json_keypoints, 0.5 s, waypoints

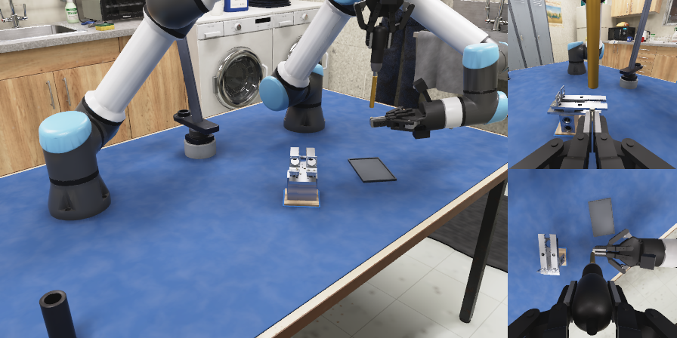R 493 188 397, -4 2 -100, 71 71 -1, 35. L 508 208 188, -70 -70 -14, -71 71 0, 2. Camera 1119 -760 592, -68 59 -44, 66 75 -1
{"right": {"points": [497.6, 185.0, 516.8, 473.9, 168.5, 397.1, 512.7, 207.2, 396.6]}, "left": {"points": [592.3, 292.0, 204.8, 500.8, 215.4, 187.8, 516.2, 200.1, 187.8]}}

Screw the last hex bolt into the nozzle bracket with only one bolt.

{"right": {"points": [496.7, 182.8, 517.7, 486.0, 179.3, 397.9, 500.2, 193.4, 397.8]}, "left": {"points": [590.6, 291.0, 204.7, 499.8, 213.7, 187.5, 514.0, 199.6, 187.4]}}
